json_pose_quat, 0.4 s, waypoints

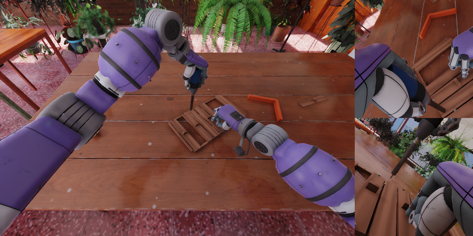R 552 -152 26, 47 27 -84, 73 42 54, 0, tips 21 44 81, 18 47 124, 6 44 75, -10 40 66. L 600 -57 166, 2 3 -100, -50 87 2, 27, tips 16 -27 124, 21 -70 125, 4 -68 124, -12 -65 121. Base. Head 0 50. Camera 183 0 478, 64 0 -77, 0 -100 0
{"right": {"position": [0.552, -0.152, 0.026], "rotation": [0.143, 0.480, 0.830, 0.245], "gripper": 0.000, "thumb": [0.021, 0.044, 0.081], "index": [0.018, 0.047, 0.124], "middle": [0.006, 0.044, 0.075], "ring": [-0.010, 0.040, 0.066]}, "left": {"position": [0.600, -0.057, 0.166], "rotation": [0.013, -0.257, 0.966, 0.014], "gripper": 0.027, "thumb": [0.016, -0.027, 0.124], "index": [0.021, -0.070, 0.125], "middle": [0.004, -0.068, 0.124], "ring": [-0.012, -0.065, 0.121]}, "base": [0.000, 0.000, 0.000], "head": [0.003, 0.873]}

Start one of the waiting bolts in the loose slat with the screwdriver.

{"right": {"thumb": [0.021, 0.045, 0.081], "index": [0.017, 0.048, 0.125]}, "left": {"position": [0.482, -0.073, 0.172], "rotation": [0.009, -0.257, 0.966, 0.016], "gripper": 0.012, "thumb": [0.019, -0.056, 0.113], "index": [0.020, -0.052, 0.120], "middle": [0.005, -0.060, 0.120]}}
